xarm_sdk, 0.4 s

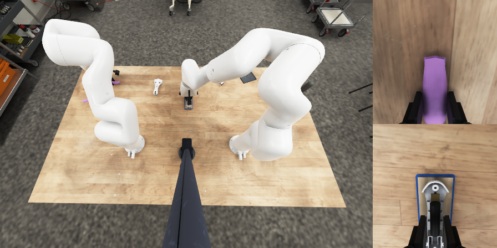R 369 -8 64, 0 0 -100, -5 100 0, 20. L 531 581 26, 0 0 -100, -100 -3 0, 30. Camera -104 1 782, 36 0 -93, 1 -100 0
right.set_servo_cartesian([369.2, -7.5, 64.2, -179.8, -0.2, -177.0])
right.set_gripper_position(195)
left.set_servo_cartesian([531.5, 580.7, 26.3, -179.9, 0.3, -88.4])
left.set_gripper_position(291)

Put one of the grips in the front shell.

right.set_servo_cartesian([369.0, -7.2, 81.5, -179.8, -0.2, -176.9])
left.set_servo_cartesian([531.4, 580.3, 26.7, -179.8, 0.3, -88.6])
left.set_gripper_position(187)
